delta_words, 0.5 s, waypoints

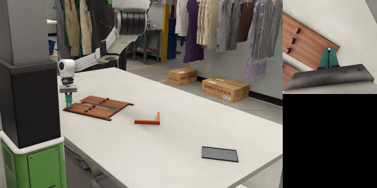R -395 617 1618, 7 96 -26, -96 0 -28, 6. Base. Camera 644, 1 32 95, 100 -3 0

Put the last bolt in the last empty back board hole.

R right 0 open 15 B501500500
